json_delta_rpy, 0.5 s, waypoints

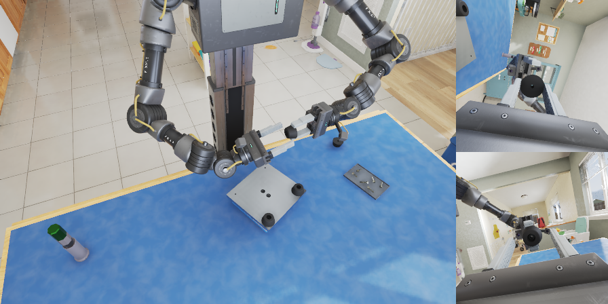R 453 -12 308, 0 95 30, 100 0 0, 72. L 448 25 311, 17 -98 0, 0 0 100, 44. Base. Camera 981 -349 929, -63 18 -75, 31 95 -2

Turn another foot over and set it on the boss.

{"right": {"position": {"x": -0.8, "y": 17.5, "z": 0.3}, "rotation": {"roll": -0.1, "pitch": 0.0, "yaw": 0.0}}, "left": {"position": {"x": -0.1, "y": -0.1, "z": 0.0}, "grip": 0.31}}
